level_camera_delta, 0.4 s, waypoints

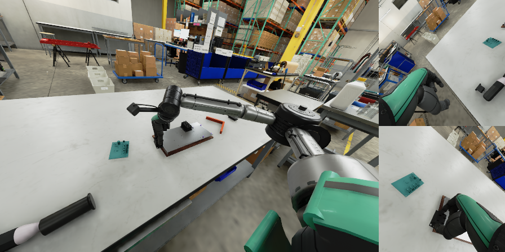R -71 350 395, 7 99 -12, -45 14 88, 13, tips 15 27 124, 15 66 125, 7 45 63, -11 43 56, -22 42 51. L -493 151 23, 0 100 0, 36 0 -93, 21, tips 15 -22 124, 15 -72 126, 6 -43 74, -10 -41 66, -22 -39 59. Base. Head -38 22. Camera 438, 9 55 83, 99 -16 0

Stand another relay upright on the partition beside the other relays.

R515495530500466501487t501516496i502484496m500500500r500500500l500500500 L500501501500501501501t501500500i500500500m500500500r500500499l500500500 B500500500 E504500
